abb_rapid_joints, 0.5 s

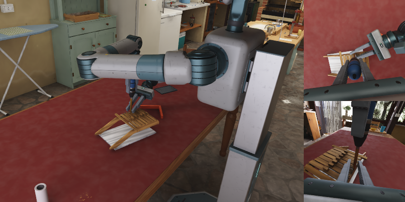R joints 47 35 -75 94 -62 40 -75, 531 30 859, -8 91 -41, 100 9 -1, 27. L joints 81 21 -85 109 82 -94 71, 532 26 979, 1 0 -100, -28 -96 0, 36. Torso joints 768. Camera -262 1065 1594, 48 -75 -46, -82 -56 6
T_ROB_R: MoveAbsJ [47.0,35.5,-75.2,93.5,-61.7,39.8,-75.0], vmax, fine, tool0;
T_ROB_R: g_MoveTo 26.7;
T_ROB_L: MoveAbsJ [80.9,20.7,-85.5,108.5,81.8,-93.7,71.1], vmax, fine, tool0;
T_ROB_L: g_MoveTo 35.9;
Set_torso [768.1];

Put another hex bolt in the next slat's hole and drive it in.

T_ROB_R: MoveAbsJ [47.1,35.4,-75.3,93.3,-61.9,39.8,-74.9], vmax, fine, tool0;
T_ROB_L: MoveAbsJ [81.1,20.8,-85.3,108.6,82.0,-93.9,71.1], vmax, fine, tool0;
T_ROB_L: g_MoveTo 0.1;
